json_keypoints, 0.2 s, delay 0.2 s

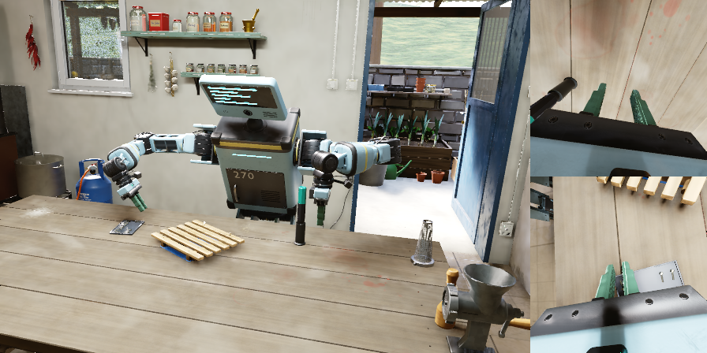R 303 -448 80, -11 52 -85, 99 11 -6, 14. L 449 332 172, 0 0 -100, 100 0 0, 44. Base. Camera 1818 453 691, -94 -22 -26, -24 97 3
{"right": {"points": [317.0, -510.4, 181.3, 286.4, -449.8, 80.9, 320.4, -446.0, 78.7]}, "left": {"points": [448.9, 331.7, 291.9, 480.5, 331.9, 171.9, 416.8, 332.0, 172.0]}, "base": [0.0, 0.0, 0.000]}

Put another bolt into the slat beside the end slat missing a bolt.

{"right": {"points": [319.6, -590.8, 149.6, 285.0, -509.9, 66.2, 318.6, -503.4, 65.6]}, "left": {"points": [449.0, 331.4, 291.9, 480.5, 331.6, 171.8, 416.7, 331.8, 171.9]}, "base": [0.0, -0.1, 0.000]}
